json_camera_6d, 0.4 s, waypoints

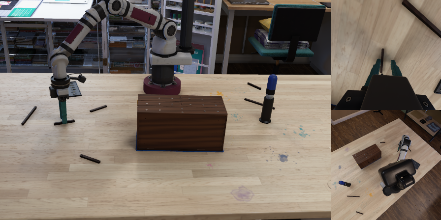R -392 31 1562, -5 88 48, -39 -46 80, 30. Camera 808, 4 -88 -48
{"arm": {"position": [-0.392, 0.031, 1.562], "rotation": [-0.917, 0.149, -0.369, -0.395, -0.460, 0.795], "gripper": 0.030}}

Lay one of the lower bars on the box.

{"arm": {"position": [-0.400, 0.018, 1.575], "rotation": [-0.917, 0.148, -0.370, -0.395, -0.461, 0.795], "gripper": 0.030}}
